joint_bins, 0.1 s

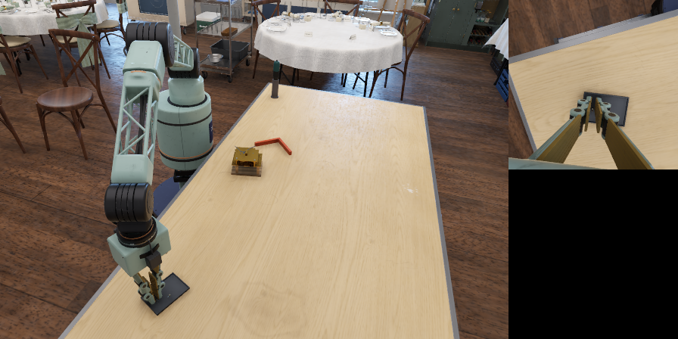R joints 92 63 60 0 58 136, -3 -1017 26, -1 0 -100, 73 68 0, 10. Torso joints 50. Base. Camera 211 -1591 867, 8 80 -59, 100 -9 2

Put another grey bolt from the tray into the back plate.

128 128 128 128 128 128 0 128 128 128 128
